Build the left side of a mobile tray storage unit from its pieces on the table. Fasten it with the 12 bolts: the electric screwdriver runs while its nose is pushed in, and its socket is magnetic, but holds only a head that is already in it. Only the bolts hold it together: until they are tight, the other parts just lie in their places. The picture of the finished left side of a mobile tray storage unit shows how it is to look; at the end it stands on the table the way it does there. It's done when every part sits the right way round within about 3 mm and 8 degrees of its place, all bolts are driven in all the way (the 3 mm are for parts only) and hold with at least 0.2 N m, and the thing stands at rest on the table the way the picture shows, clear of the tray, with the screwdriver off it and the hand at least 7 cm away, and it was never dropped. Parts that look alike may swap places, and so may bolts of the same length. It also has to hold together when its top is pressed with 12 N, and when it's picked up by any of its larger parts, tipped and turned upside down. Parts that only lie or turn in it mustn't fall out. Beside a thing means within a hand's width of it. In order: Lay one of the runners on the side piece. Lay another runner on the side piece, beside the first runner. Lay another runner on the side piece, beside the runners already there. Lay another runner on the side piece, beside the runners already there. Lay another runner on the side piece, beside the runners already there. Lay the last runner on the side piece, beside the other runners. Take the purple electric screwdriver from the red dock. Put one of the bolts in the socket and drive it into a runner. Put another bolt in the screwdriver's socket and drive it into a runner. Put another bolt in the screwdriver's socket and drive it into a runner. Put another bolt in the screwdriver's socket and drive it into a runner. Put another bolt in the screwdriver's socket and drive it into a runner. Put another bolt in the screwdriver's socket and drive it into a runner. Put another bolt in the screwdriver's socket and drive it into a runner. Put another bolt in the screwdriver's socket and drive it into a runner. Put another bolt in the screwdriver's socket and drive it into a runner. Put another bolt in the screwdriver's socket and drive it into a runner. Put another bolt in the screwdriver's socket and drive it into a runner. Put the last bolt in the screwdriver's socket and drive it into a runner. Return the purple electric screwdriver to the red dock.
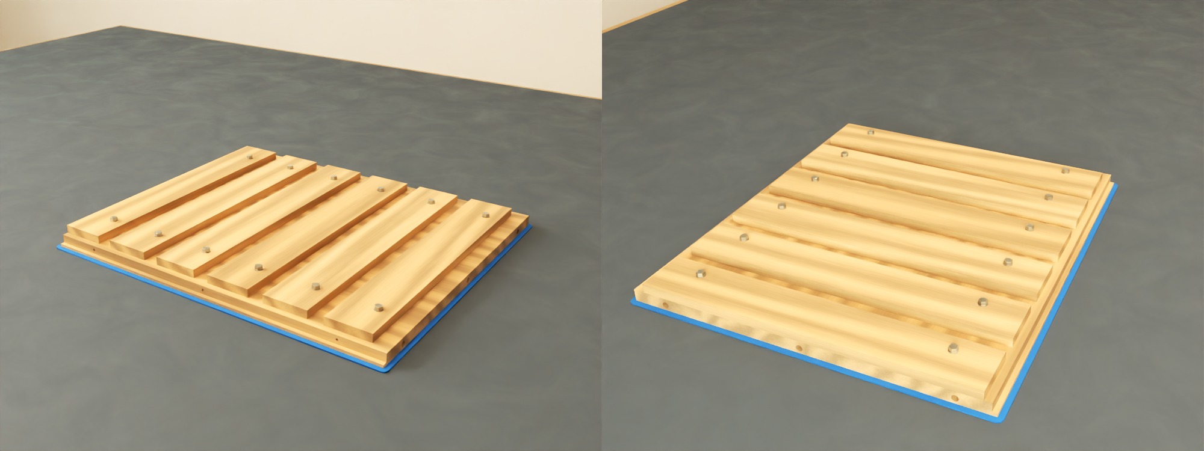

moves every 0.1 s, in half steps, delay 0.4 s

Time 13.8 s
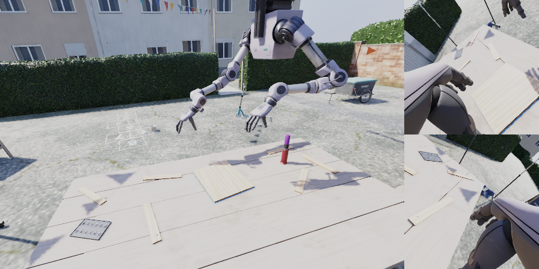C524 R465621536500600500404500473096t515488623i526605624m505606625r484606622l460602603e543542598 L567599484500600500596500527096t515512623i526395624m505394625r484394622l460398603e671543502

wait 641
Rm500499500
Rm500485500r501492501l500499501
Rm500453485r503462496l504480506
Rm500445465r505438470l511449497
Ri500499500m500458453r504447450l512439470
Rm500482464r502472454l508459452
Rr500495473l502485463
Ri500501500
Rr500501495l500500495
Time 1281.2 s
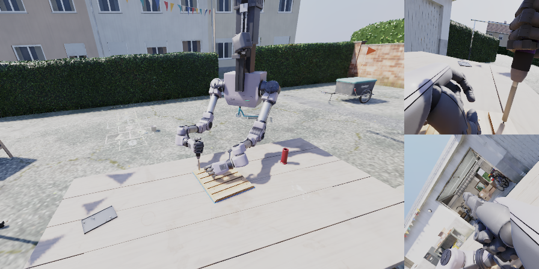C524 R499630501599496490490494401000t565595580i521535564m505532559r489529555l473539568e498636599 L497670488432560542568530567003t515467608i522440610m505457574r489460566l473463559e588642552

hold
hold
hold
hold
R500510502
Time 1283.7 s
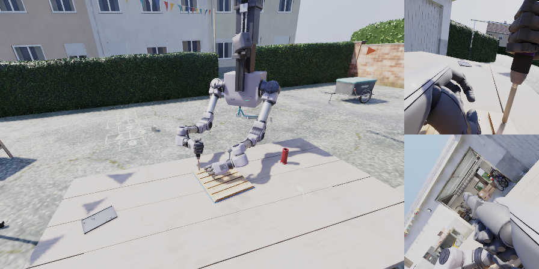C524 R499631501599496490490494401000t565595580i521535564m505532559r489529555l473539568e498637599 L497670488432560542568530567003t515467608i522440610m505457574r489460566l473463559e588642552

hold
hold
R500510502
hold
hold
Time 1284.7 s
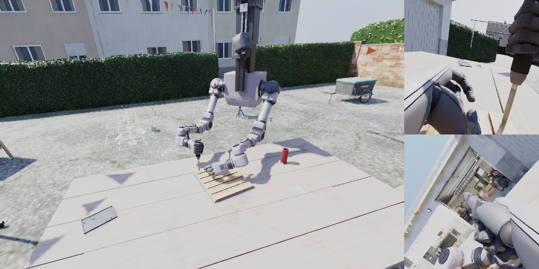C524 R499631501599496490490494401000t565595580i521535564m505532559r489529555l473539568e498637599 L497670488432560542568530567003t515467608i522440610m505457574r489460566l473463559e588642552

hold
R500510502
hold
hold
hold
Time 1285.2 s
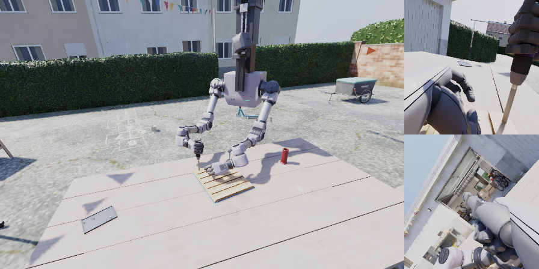C524 R500631501599496490490494401000t565595580i521535564m505532559r489529555l473539568e498637599 L497670488432560542568530567003t515467608i522440610m505457574r489460566l473463559e588642552

hold
R500510502
hold
hold
hold
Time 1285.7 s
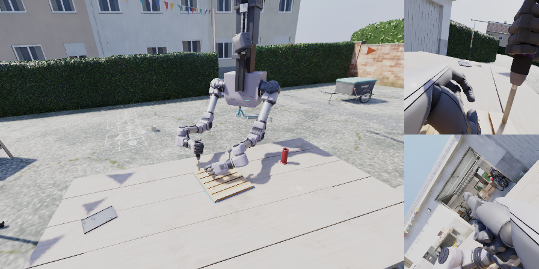C524 R500631501599496490490494401000t565595580i521535564m505532559r489529555l473539568e498637599 L497670488432560542568530567003t515467608i522440610m505457574r489460566l473463559e588642552

hold
R498510501
R498510501r500502497l500500498
hold
R499510504
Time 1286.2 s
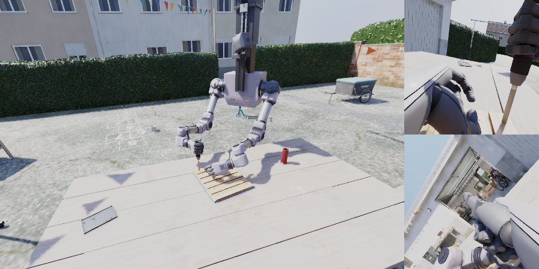C524 R500632501599496490490494401000t565595580i521534563m505531558r489529554l473538568e498637599 L497670488432560542568530567003t515467608i522440610m505457574r489460566l473463559e588642552

hold
hold
hold
hold
hold
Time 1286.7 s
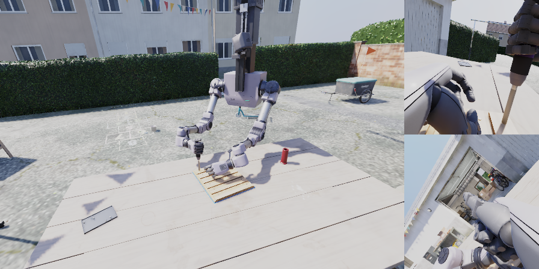C524 R500632501599496490490493401000t565595580i521535564m505531558r489529554l473538568e498636599 L497670488432560542568530567003t515467608i522440610m505457574r489460566l473463559e588642552

R500506502
R500500502
R500498502
R498494501
R498488501
R500480502
R500470500l500500498
R500472498
R500476498
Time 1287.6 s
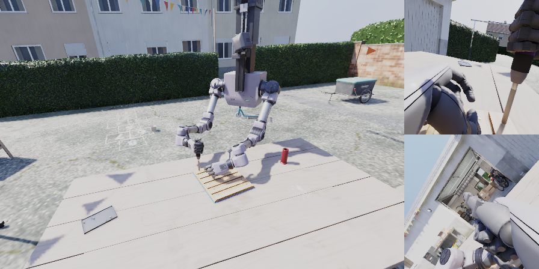C524 R500630501599495490490494401000t565595580i521534564m505531558r489529554l473538568e498637600 L497670488432560542568530567003t515467608i522440610m505457574r489460566l473463559e588642552

R500482498
Rl500500498
hold
hold
hold
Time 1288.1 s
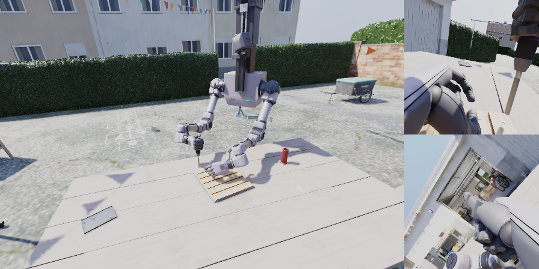C524 R500624501599495490490494401000t565595580i521534564m505531558r489529554l473538568e498636599 L497670488432560542568530567003t515467608i522440610m505457574r489460566l473463559e588642552

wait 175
R498498501 L502498499t500498500i500502500
R495494503 L510496492499500498500i500502499
R493492504 L525494483497500495500t501496499i500504498m500500498r500500498l500499499
R493490504 L544492472496500493500t501494498i500506497m500500497r500500497l500500497
R493486504500502502500 L561490459495500488500m500500497r500500497
R488482507 L575486453491500485500t499502501i500498502m500500502r500500502l500500502
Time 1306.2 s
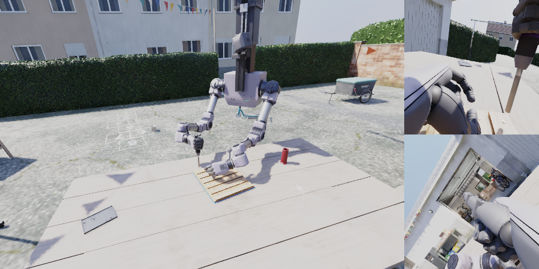C524 R499623501599495490490494401000t565595580i521534564m505531558r489529554l473537567e497636599 L498670487433561542568530567001t515466608i522442609m505457574r489460566l473463559e589642551

R483476510500502500500 L585482449489502485500t499504502l500500503
R480472514500502500500 L589484446490502483500
R480470514 L589484446492500484500
R476466515500502502500 L593486447492500484500
R473462516500504502500 L593486449491500485500
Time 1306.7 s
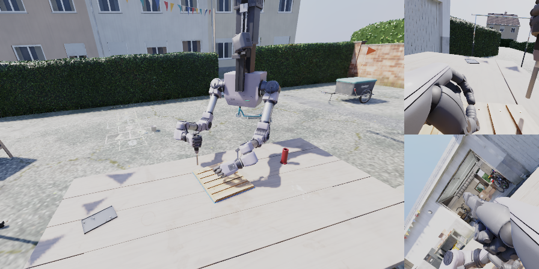C524 R496619503599495489488494401000t565595580i521534564m505531558r489529554l473537567e495637601 L514667477439570537571527565000t516463608i522444609m505457574r489460565l473462559e599643545

R473462518500504500500 L591484448493500486500
R473462518500504500500 L593482449493500486500
R471460516 L594482451493500486500
R471458516498502500500 L596482451493498486500
R471460518500504500500 L594482453493498486500
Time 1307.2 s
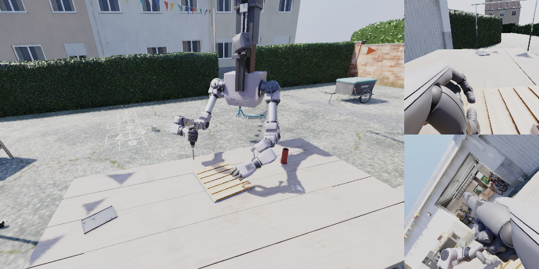C524 R490610508599495485485494401000t565595580i521534564m505531558r489529554l473537567e490636605 L541663461451581531575521563000t515465608i522443610m505457574r489460566l473462560e614640535

R472460520 L595482455493498486500
R472460520500504502500 L592482459493500486500
R472458520 L594482461493500488500
R473460518500502500500 L596484462493498488500
R473462518500504500500 L599488465493498486500
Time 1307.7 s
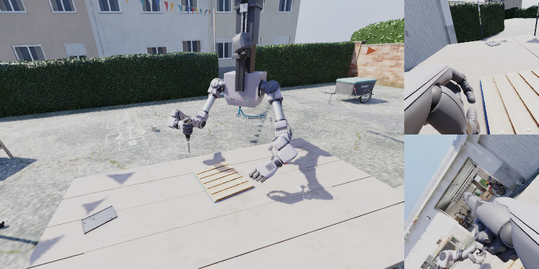C524 R483600512598495483482494402000t565595580i521534564m505531558r489529554l473537567e483634609 L563659449460588525576517563000t515465608i522443610m505457574r489460566l473462560e629633526

R471462520 L603488465493498486500
R471462520498504501500 L605488468495498488500
R472460520 L604486470495496488500
R473462518500502500500 L604484472495496488500
R471462518500502500500 L599486475493498488500
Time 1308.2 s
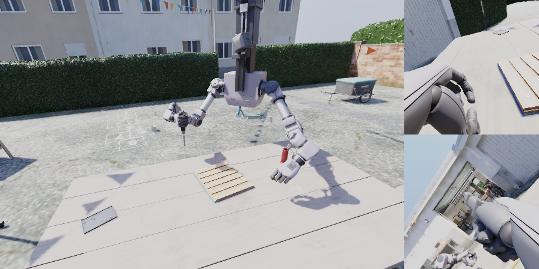C524 R476590517598495479479493402000t565595580i521534564m505531558r489529554l473537567e475631613 L589656439470594519577512563000t515465608i522443610m505457574r489460566l473462560e643624521

R471460520500504500500 L600484477493498488500
R471460520500504502500 L604484478495496486500
R474462521500504502500 L606484481495496488500
R475466517 L606486481493496488500
R480470514500502500500 L602488486493496488500
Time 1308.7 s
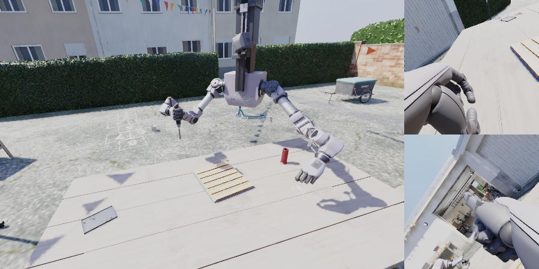C524 R468579523597495476476493403000t565595580i521534564m505531558r489529554l473537567e467626618 L619651431481597512576507564000t515465608i522443610m505457574r489460566l473462560e655614519

R481472512500502500500 L604486488495496488500
R485474513 L603484492495496488500
R487480509 L604484497493496488500
R490486506500502500500 L603484498493494488500
R493490502 L594486502495494488500
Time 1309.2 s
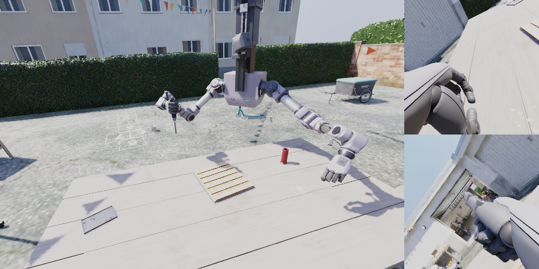C524 R462571527596495474474492404000t565595580i521534564m505531558r489529554l473537567e462621621 L647648426490599506574503567000t515465608i522443610m505457574r489460566l473462560e663605518

R495490503 L576486502496496491500
L553490503496498493500
L536494503
L517498504
L506498501
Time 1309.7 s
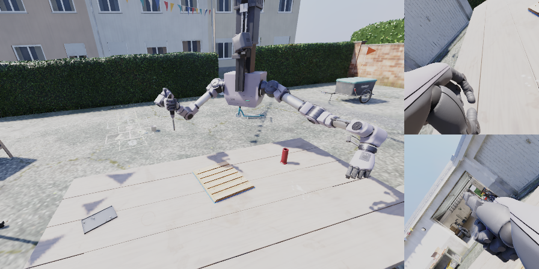C524 R460568528596494473473493404000t565595580i521534564m505531558r489529554l473537567e459618622 L669644426498600501572500570000t515465608i522443610m505457574r489460566l473462560e669597518

hold
hold
hold
B501501498
B506505489
B516511473
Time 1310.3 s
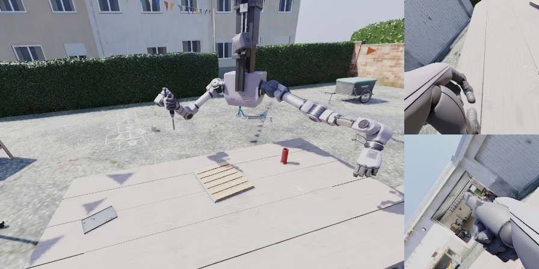C524 R460568528596494473473492404000t565595580i521534564m505531558r489529554l473537567e459618623 L674643426500600500572500570000t515465608i522443610m505457574r489460566l473462560e670595518

B526519455
B535524442
B539527435
B541528432
B537525438
Rl500500498 B531521448
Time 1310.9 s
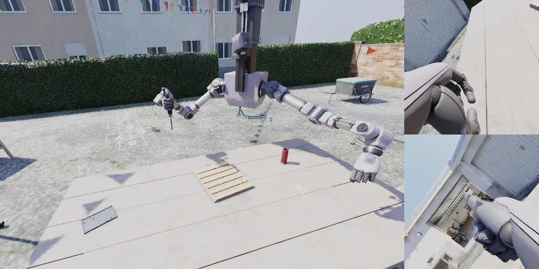C524 R451568531592494462462492408000t565595580i521534564m505531558r489529554l473537567e461618625 L652643405500600500579500561000t515465608i522443610m505457574r489460566l473462560e658595497

B521515464
B510508482
B504505489
B507511479
B515522460
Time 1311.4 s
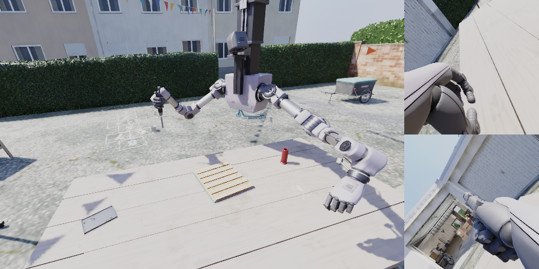C524 R434568537583495444444492417000t565595580i521534564m505531558r489529554l473537567e463618627 L605643373500600500590500544000t515465608i522443610m505457574r489460566l473462560e631595462

B523531445
B527537436
B529539431
B528537434
B524532443
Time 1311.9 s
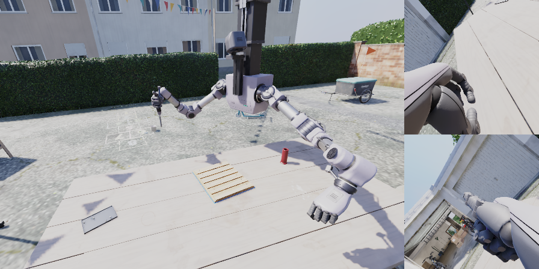C524 R431568542578495437437493423000t565595580i521534564m505531558r489529554l473537567e468618629 L588644364500600500593500536000t515465608i522443610m505457574r489460566l473462560e617595447

B517524457
B510514475
B504507488
B503510485
B505521469
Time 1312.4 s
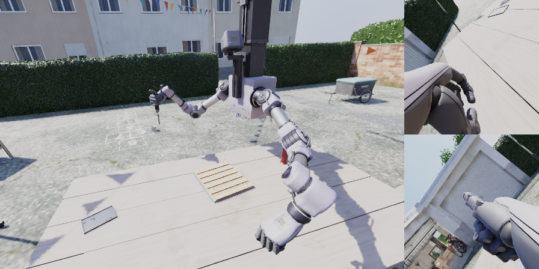C524 R423568552561494421421492440000t565595580i521535564m505531558r489529554l473537567e479618629 L533643343500600500599500513000t515465608i522443610m505457574r489460566l473462560e585595419

B510533450
B513542438
B515545433
B515545433
B513541438
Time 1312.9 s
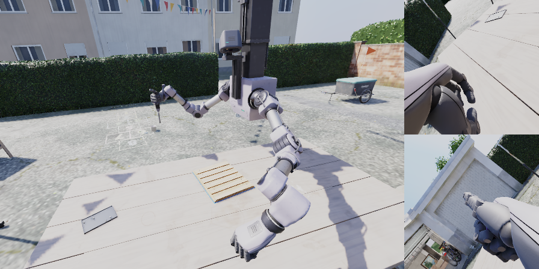C524 R424568559553495415415493448000t565595580i521535564m505531558r489529554l473537567e487618629 L513644339500600500600500503000t515465608i522443610m505457574r489460566l473462560e572595409

L498500500 B510532452
B506521468
B503511484
B500508488
R501500502502500500500l500500498 B499516477
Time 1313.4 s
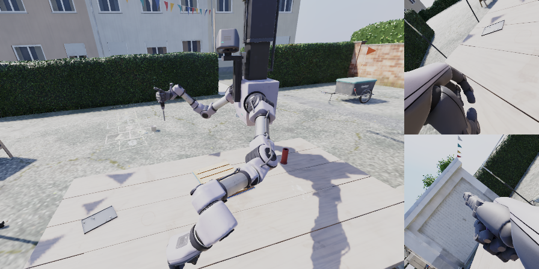C524 R427568568533494406406492468000t565595580i521535564m505531558r489529554l473537567e504618623 L466643334500600500598500481000t515465608i522443610m505457574r489460566l473462560e539595391

B499530457
B499542442
B499549434
B500550432
B500546436
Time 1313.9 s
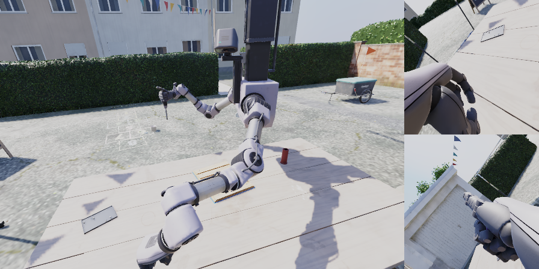C524 R431568573526495404404493474000t565595580i521535564m505531558r489529554l473537567e513618620 L452644337500600500597500474000t515465608i522443610m505457574r489460566l473462560e527595385

B500537448
B499527462
R500498502 B499513481
B498507488
B495512481
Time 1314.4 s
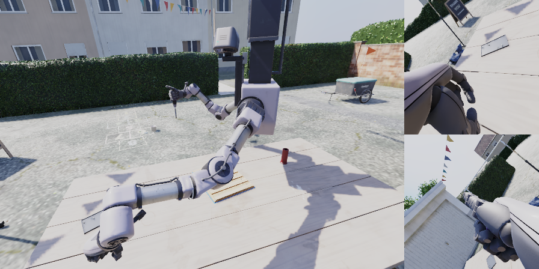C524 R445568579501495400400493499000t565595580i521535564m505531558r489529554l473537567e536618607 L409643345500600500587500452000t515465608i522443610m505457574r489460566l473462560e496595375

B491525463
B487536447
B484543437
B483547432
B484544436
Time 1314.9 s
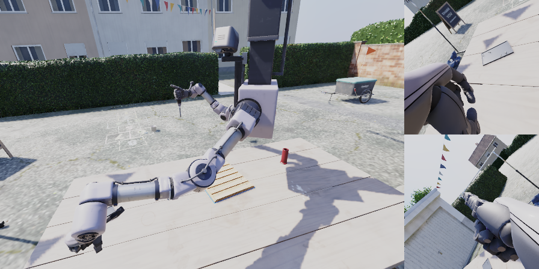C524 R451568582495495400400493506000t565595580i521535564m505531558r489529554l473537567e545618601 L399644351500600500584500446000t515465608i522443610m505457574r489460566l473462560e485595373

B487538444
B490529456
B494517475
B496508487
B493508485
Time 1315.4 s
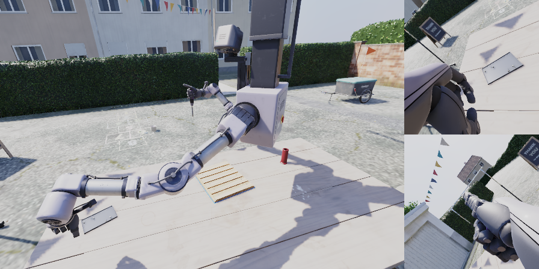C524 R476568581471495405405493530000t565595580i521535564m505531558r489529554l473537567e570618580 L369643369500600500568500427000t515465608i522443610m505457574r489460566l473462560e461595371

B486516469
B478527451
B473535439
B471539434
B470540432
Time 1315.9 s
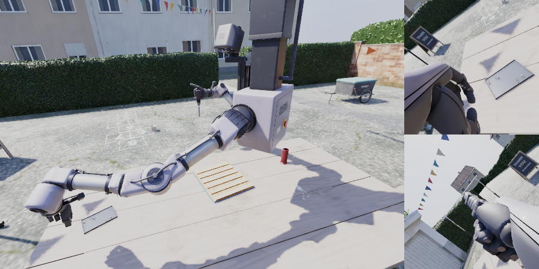C524 R485567580463495407408492538000t565595580i521535564m505531558r489529554l473537567e579618570 L361644379500600500562500421000t515465608i522443610m505457574r489460566l473462560e453595372

B474535440
B479528451
B486518468
B493508485
hold
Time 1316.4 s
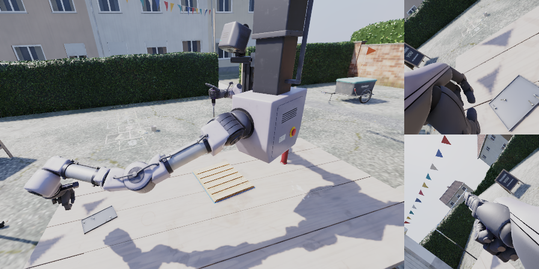C524 R515568571443495418419493558000t565595580i521535564m505531558r489529554l473537567e604618540 L347644402500600500542500409000t515465608i522443610m505457574r489460566l473462560e435595376

hold
hold
hold
hold
hold
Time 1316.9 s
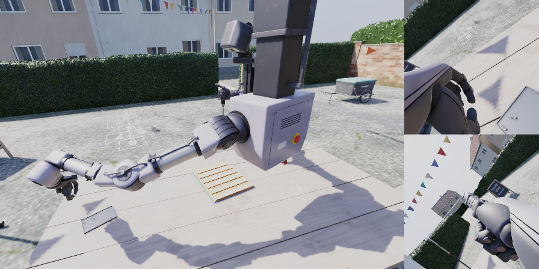C524 R521568568438495422422493562000t565595580i521535564m505531558r489529554l473537567e609618532 L345644410500600500537500407000t515465608i522443610m505457574r489460566l473462560e431595378

hold
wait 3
R500500500 L500502500
R500508500 L500510500
R500524500e500524500 L500524500e500524500
R500540500e500542502 L500540502e500544498
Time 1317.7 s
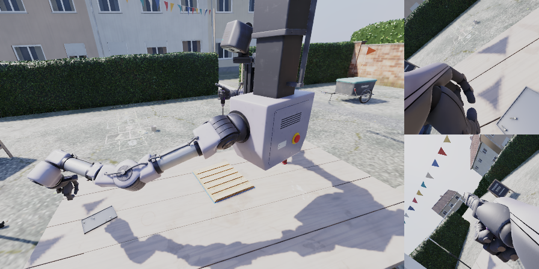C524 R521568568438495422422493562000t565595580i521535564m505531558r489529554l473537567e609618532 L345644409500600500537500407000t515465608i522443610m505457574r489460566l473462560e431595378

R500552500e497558503 L502552500e500560498
R500556500e497562503 L500558500e499564498
R500562502e499570504 L500564500e498570500
R500566500e497576505 L500568500e498576500
R502564500e496578507 L500564500e499580498
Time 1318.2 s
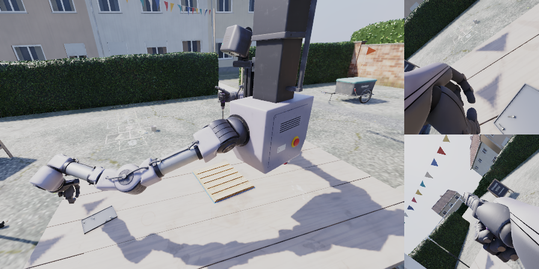C524 R521576568438495422422493562000t565595580i521535564m505531558r489529554l473537567e609625532 L345651409500600500537500407000t515465608i522443610m505457574r489460566l473462560e431602378

R502558500e495576511 L498558501e497578497
R501548502e493572513 L498548501e497574497
R500536502e492562515 L498536501e495564495
R500520500e492546515 L498520500e495548495
R500506500e495530511 Le497532495
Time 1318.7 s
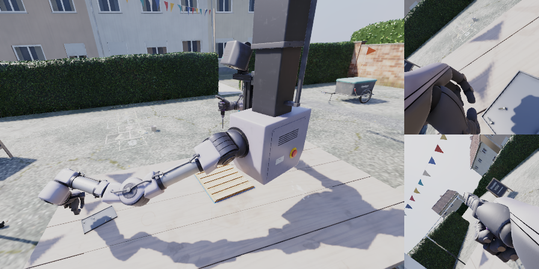C524 R521592568438495422422492562000t565596580i521535564m505531558r489529554l473537567e610639530 L345668409499600500537500407000t515465608i522443610m505457574r489460566l473462560e432616378

hold
hold
hold
R500502500
hold
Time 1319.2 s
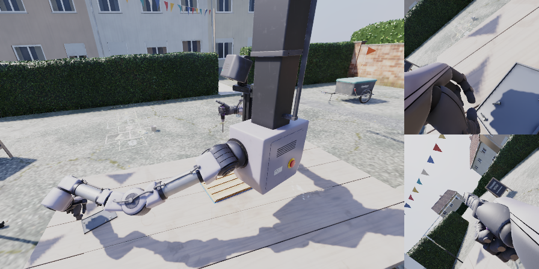C524 R521597568438495422422493562000t565596580i521535564m505531558r489529554l473537567e609648532 L345673409500600500537500407000t515465608i522443610m505457574r489460566l473462560e431625378

hold
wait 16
L503504503t500497500i500503500
L512516511t500494500i499505500
L520528517
L526534521t500496500i499505500
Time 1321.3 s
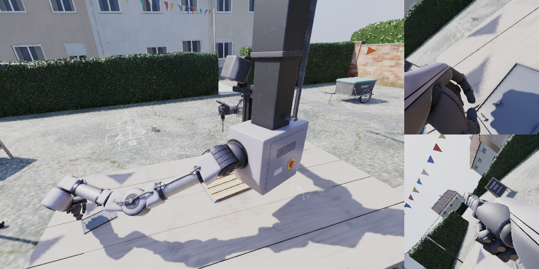C524 R521597568438495422422493562000t565596580i521535564m505531558r489529554l473537567e609648532 L345673409500600500537500407000t515465608i522443610m505457574r489460566l473462560e431625378

L524534520t500501500i500501500
L514530512t501498499i500504498m500500499r500500499l500500499
L503524505t501494497i500506496m500500497r500500497l500500497
L500520502t501493497i499507496
L500514502t501493497m500500497r500500497l500500497
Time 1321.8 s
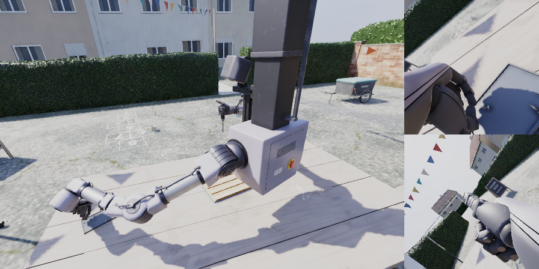C524 R521597568438495422422493562000t565596580i521535564m505531558r489529554l473537567e609648532 L350681414500600500537500407000t515460609i521448610m505457574r489460566l473462560e434628371

L500508500m500500497r500500497l500500498
L500504498m500500497r500500497l500500498
L504504499500498500500m500500497r500500497l500500498
L509504498m500500497r500499497l500499498
L515504497m500500497l500499498
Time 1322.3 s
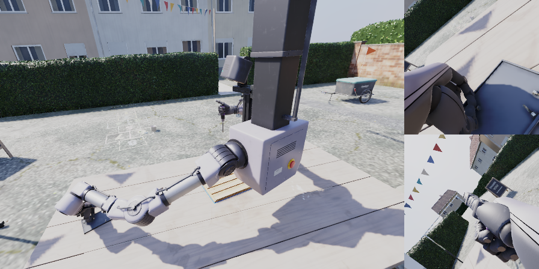C524 R521597568438495422422492562000t565596580i521535564m505531558r489529554l473537567e609648532 L350684414500600500537500407000t515458608i521450609m505456570r489460561l473462556e435630372

L517504498m500500497r500499498l500499498
L515504499m500500497r500499498l500499498
L510504500t502495498
Lt502498499i500501498m500500502r500500502l500500502
L504504501t501504500i500496500m500500506r500502506l500502505
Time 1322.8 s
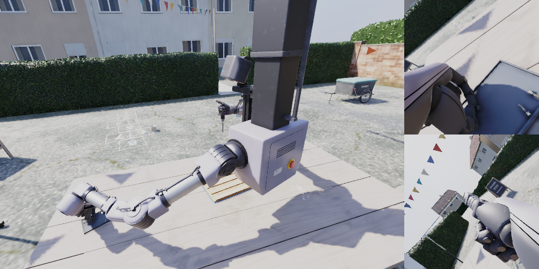C524 R521598568438495422422493562000t565596580i521535564m505531558r489529554l473537567e609648532 L352684413500600500538500407000t514458607i521450609m505456565r488459558l473461552e436628367

Lt501507501i501493501m500500508r500502508l500501507
Lm500500506r500501506
Lt500506502m500500505r500500504l500500503
hold
Lt500504502i500499500
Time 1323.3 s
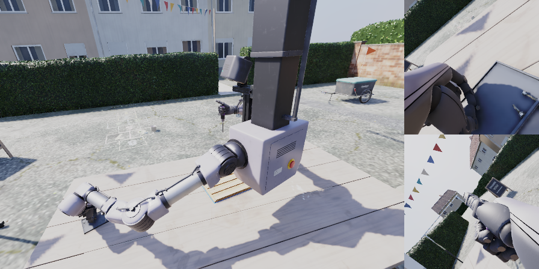C524 R521597568438495422422493562000t565596580i521535564m505531558r489529554l473537567e609648532 L353684413500600500538500407000t516461607i522445609m505457571r489460563l473462557e437627365

Lt500501501
Lt500499500
L500502500
L500504500
hold
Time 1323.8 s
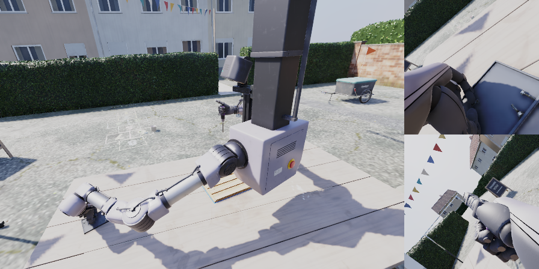C524 R521597568438495422422493562000t565596580i521535564m505531558r489529554l473537567e609648532 L353685413500600500538500407001t515466609i522442610m505457574r489460566l473462559e437628365

L500504502
hold
hold
L502504500
hold
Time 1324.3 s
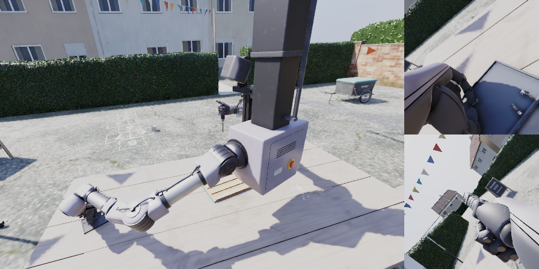C524 R521597568438495422422493562000t565596580i521535564m505531558r489529554l473537567e609648532 L353685413500600500538500407000t516465608i522443609m505457574r489460566l473462559e437628366

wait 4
L502506500
hold
hold
Lt500498499i500502499m500500499r500500499
Lt501495498i500505498m500500497r500500497l500500498
Lt501494498i500506497
Lm500500497r500500497l500500497
L500504500t500497499i500503499m500500497r500500497
Lm500500497l500500498
Lm500500497r500500497l500500498
